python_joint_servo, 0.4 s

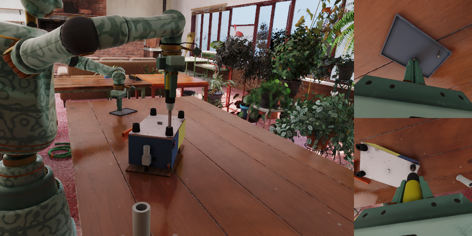R joints 133 63 -112 89 -117 119 -16, 513 -416 283, 1 0 -100, 0 -100 0, 33. L joints 80 61 -86 92 -128 89 -33, 506 377 20, 0 0 -100, -63 -77 0, 2. Torso joints 254. Base. Camera 182 -1217 459, 39 87 -29, 92 -40 4
right.servo_j([2.327, 1.099, -1.963, 1.556, -2.037, 2.071, -0.279])
right.gripper.move(0.033)
left.servo_j([1.388, 1.063, -1.506, 1.604, -2.229, 1.556, -0.581])
left.gripper.move(0.002)
torso.move(0.254)
base.move(0.000, 0.000, 0.000)

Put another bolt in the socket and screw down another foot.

right.servo_j([2.380, 1.072, -1.973, 1.517, -2.044, 2.141, -0.332])
right.gripper.move(0.022)
left.servo_j([1.406, 1.063, -1.450, 1.661, -2.127, 1.558, -0.634])
left.gripper.move(0.000)
